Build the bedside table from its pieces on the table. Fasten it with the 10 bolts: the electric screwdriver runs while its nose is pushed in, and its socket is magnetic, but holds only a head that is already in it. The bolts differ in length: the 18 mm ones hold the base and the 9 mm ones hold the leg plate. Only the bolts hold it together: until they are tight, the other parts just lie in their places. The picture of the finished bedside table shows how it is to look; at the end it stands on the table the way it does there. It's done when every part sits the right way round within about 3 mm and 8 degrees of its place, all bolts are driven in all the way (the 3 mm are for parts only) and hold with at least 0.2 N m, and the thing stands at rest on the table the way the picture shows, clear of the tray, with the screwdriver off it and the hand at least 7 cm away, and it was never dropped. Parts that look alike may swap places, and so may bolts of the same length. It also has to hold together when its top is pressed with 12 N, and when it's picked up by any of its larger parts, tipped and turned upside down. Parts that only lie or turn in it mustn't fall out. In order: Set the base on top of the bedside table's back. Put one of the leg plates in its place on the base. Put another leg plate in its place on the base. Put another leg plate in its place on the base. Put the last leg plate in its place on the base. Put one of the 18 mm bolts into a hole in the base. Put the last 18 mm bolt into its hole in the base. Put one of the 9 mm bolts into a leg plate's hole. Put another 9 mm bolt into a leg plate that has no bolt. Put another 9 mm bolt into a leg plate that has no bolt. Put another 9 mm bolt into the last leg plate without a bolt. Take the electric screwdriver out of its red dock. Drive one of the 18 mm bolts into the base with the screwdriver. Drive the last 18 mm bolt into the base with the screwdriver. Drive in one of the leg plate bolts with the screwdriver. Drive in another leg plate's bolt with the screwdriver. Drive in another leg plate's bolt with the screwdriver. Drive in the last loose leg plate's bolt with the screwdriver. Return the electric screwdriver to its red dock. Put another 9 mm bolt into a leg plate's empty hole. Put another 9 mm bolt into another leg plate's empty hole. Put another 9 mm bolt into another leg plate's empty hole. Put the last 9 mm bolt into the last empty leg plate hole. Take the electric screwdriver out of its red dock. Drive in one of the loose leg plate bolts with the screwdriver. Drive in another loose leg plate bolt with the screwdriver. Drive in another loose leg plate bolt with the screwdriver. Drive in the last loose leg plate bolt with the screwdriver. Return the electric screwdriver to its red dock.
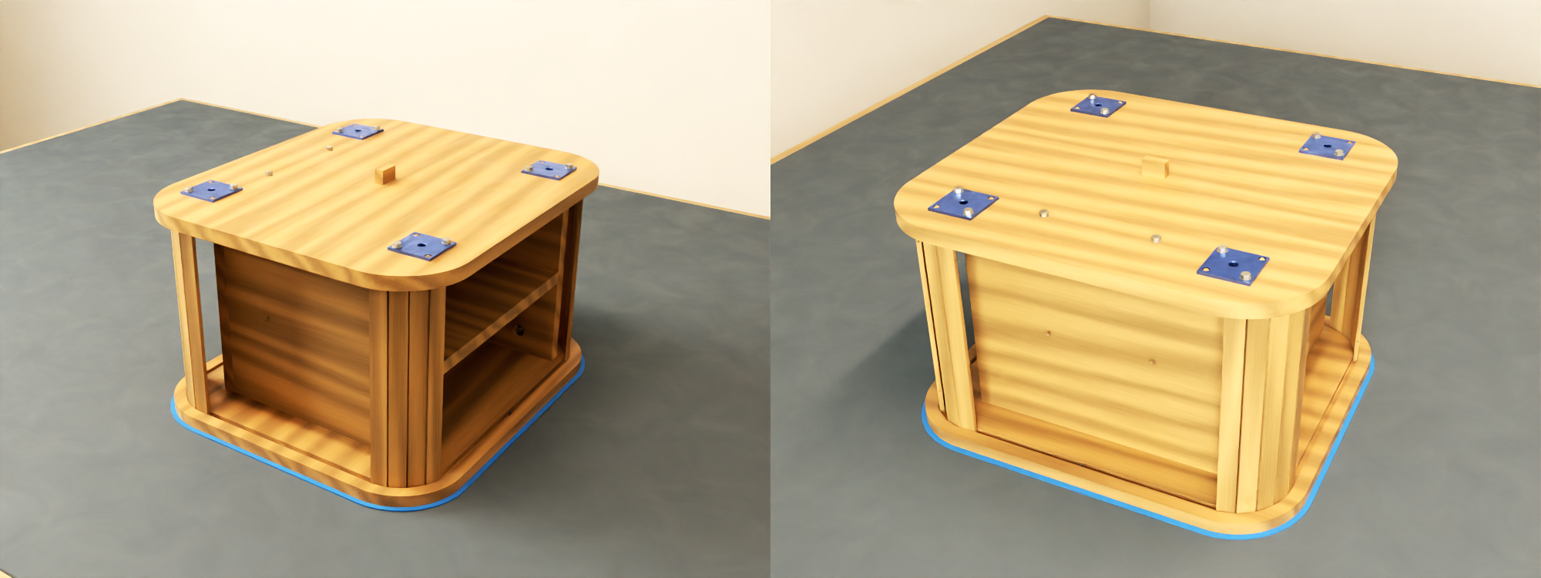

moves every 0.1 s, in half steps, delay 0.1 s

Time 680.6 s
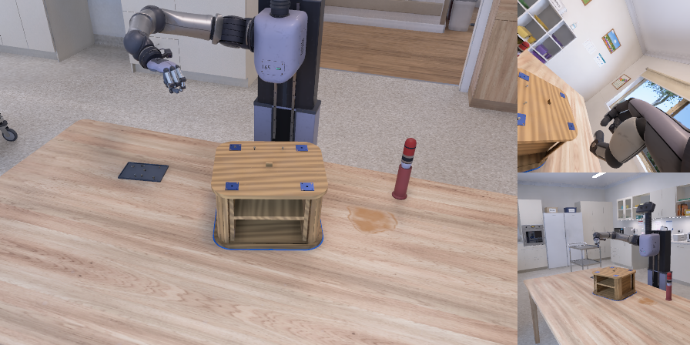C534 R435646557524593471567462436003t514528591i515551592m505537563r492534555e410621656

R336584639553504554500
R352572635552508546500
R373558626549512539500
R396546612543512531500
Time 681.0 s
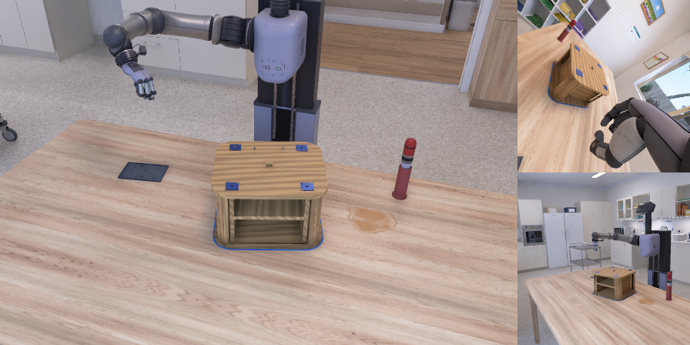C534 R412658576500600493571495429003t514528591i515551592m505537563r492534555e409625666

R420532594537512523500
R443522571529508516500
R464512546518506511500
R483506524
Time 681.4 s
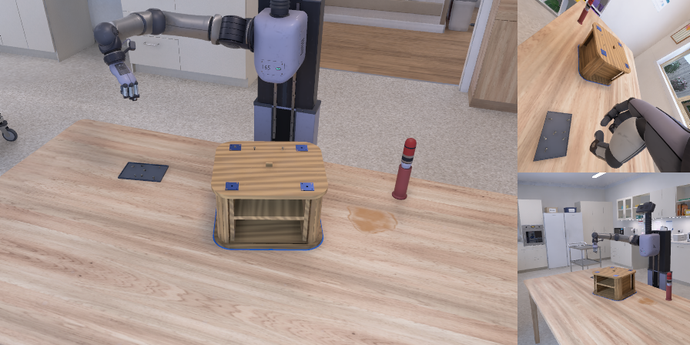C534 R398664591488598513566518427003t514528591i515551592m505537563r492534555e409627670

R493502510505502504500
hold
hold
hold
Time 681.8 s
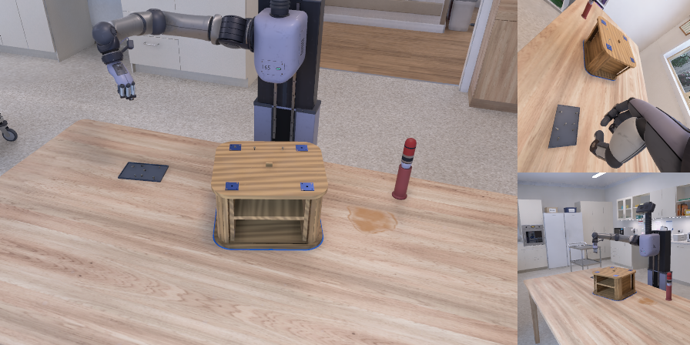C534 R396665593486598516564521426003t514528591i515551592m505537563r492534555e409627671

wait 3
R502508501
R502520501
R502544501
R502568499
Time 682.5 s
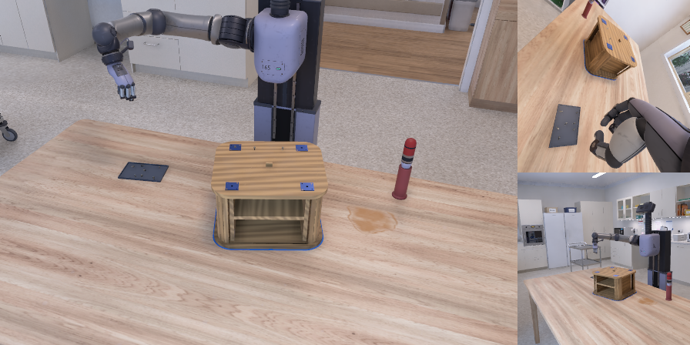C534 R396666594486598516564521427003t514528591i515551592m505537563r492534555e409628671

R502594499
R502614499
R504624501
R506628502
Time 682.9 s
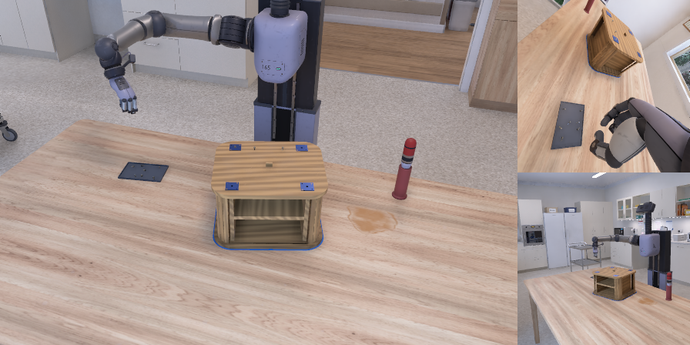C534 R396681593486598516564521427003t514528591i515551592m505537563r492534555e409630671

R506626502
R504624501
R502624501
R500624500
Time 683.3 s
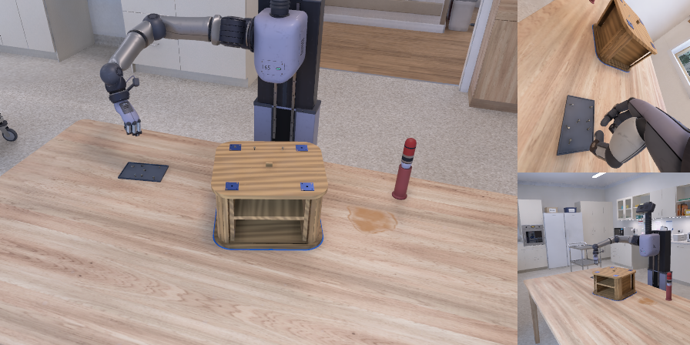C534 R397701593486598516564521427003t514528591i515551592m505537563r492534555e409632667

R501618502
R501608502
R503584503
R503560503
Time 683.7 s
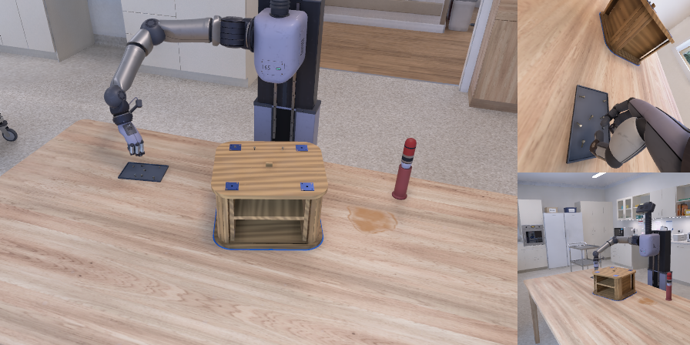C534 R396720593486598516565521427003t514528591i515551592m505537563r492534555e409635660

R502534501
hold
hold
hold
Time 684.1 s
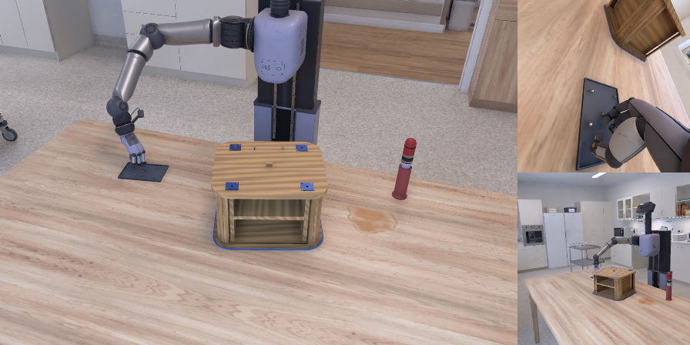C534 R397726593486598516564521426003t514528591i515551592m505537563r492534555e409636658

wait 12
R503500503500498500500
R509506507498494499500
R516514511498488499500
R520518512500486500500
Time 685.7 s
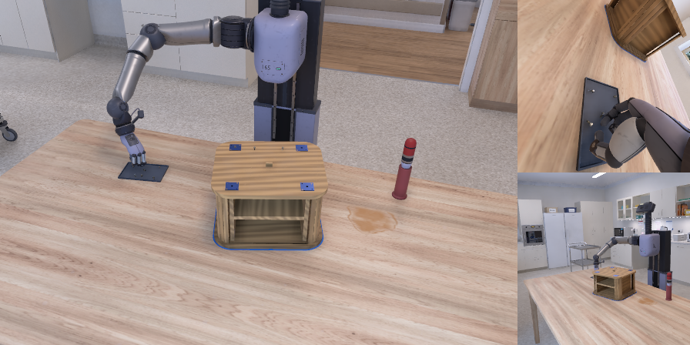C534 R397727594486598515566521428003t514528591i515551592m505537563r492534555e409636659

R518520511500486500500
R512516508
R507514504
R504512501
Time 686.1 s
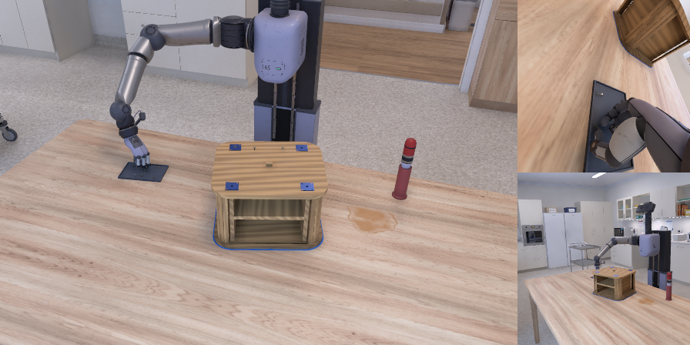C534 R399730595485598514570521432003t514528591i515551592m505537563r492534555e409637658

R504510501
hold
R502506501
hold
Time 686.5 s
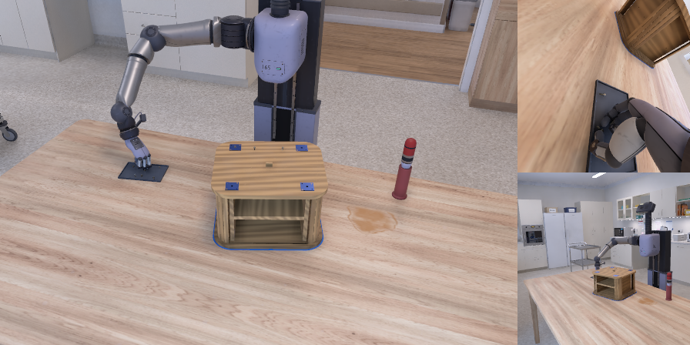C534 R400731595485598514571520432003t514528591i516549590m505537563r492534555e409638658

Ri499502502
Ri499503502
hold
Ri499504503
R499504502
R499502502i498505503
R499500502t500502499i499501501
Rt501505498i500498500m500500498r500500499
Rt501506498i501496499m500500497r500500497
hold
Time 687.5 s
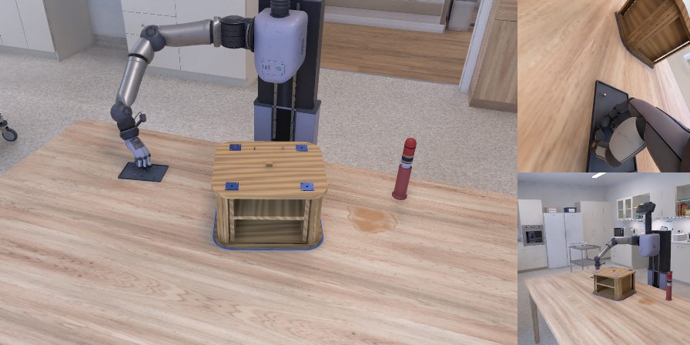C534 R400731595485598514571520432000t515530590i515549591m505537562r492534555e409638658

Rm500500497
Rt500502499i500498499m500500497r500500498
R502500501t500502499r500500498
Ri500498500m500500497r500500498
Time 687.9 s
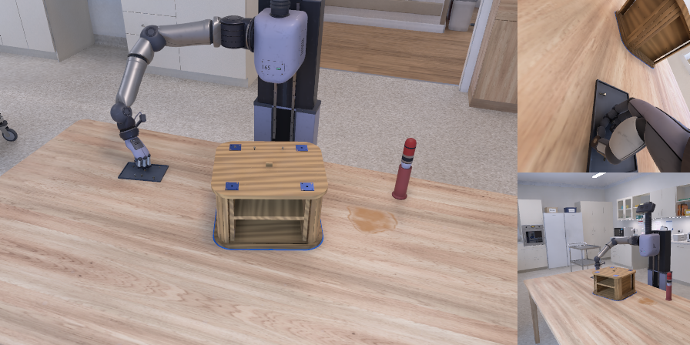C534 R399731596485598514571520432000t515534589i516546590m505537558r492534552e409638658

Rr500500498
R502500501m500500498r500500498
Rt500503499i500499500m500500498r500501498
Rm500500498r500501498
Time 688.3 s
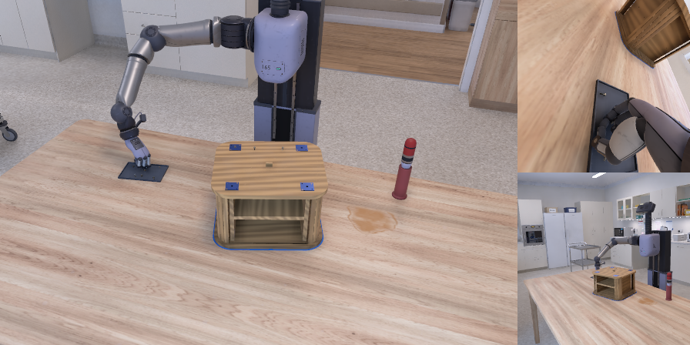C534 R400731596485598514571521432000t515534589i516544589m505537555r492534549e409637658

Ri500499500
Rm500501498r500501499
Rr500501499
R500498500
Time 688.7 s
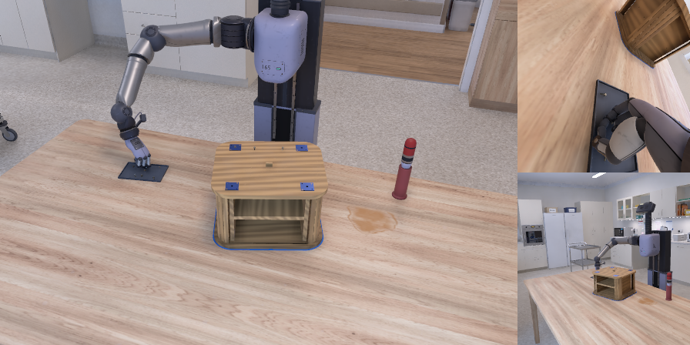C534 R400731596485598514571521432000t515534589i516544589m505538553r492535547e409637658

Rr500501499
hold
R501496498i500498500
R502496499
